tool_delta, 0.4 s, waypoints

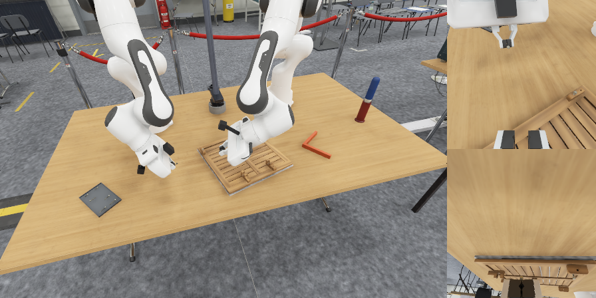R -230 611 623, 50 86 7, -29 9 95, 2. L -31 570 652, -84 54 2, 3 0 100, 12. Camera 1467, -3 65 76, 100 5 0

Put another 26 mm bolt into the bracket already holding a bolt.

R400486544510477522499 L500500500
